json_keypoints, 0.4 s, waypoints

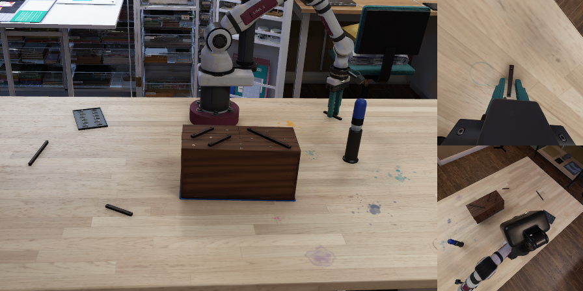R -26 428 14, 0 0 -100, -57 82 0, 22. Camera 1669 -161 808, -87 9 -48, 8 100 4
{"arm": {"points": [-26.7, 428.3, 134.2, -14.2, 411.0, 14.3, -38.5, 445.6, 14.2]}}

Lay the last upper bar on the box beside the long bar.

{"arm": {"points": [-26.7, 428.3, 133.7, -20.4, 420.0, 13.7, -32.1, 436.6, 13.7]}}
